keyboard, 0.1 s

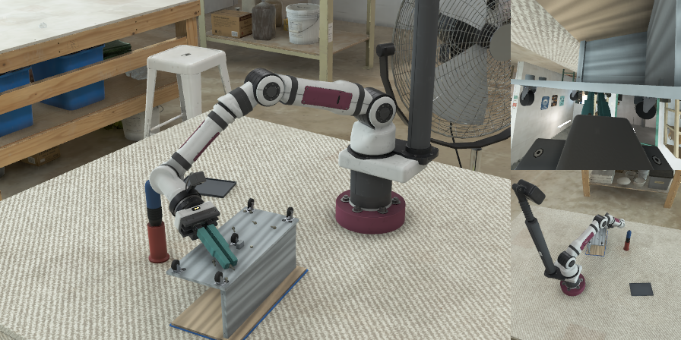R -77 750 1255, 53 39 -75, 82 0 58, 6. Camera 887, -1 41 91, 100 3 0

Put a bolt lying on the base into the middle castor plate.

> r3 x2
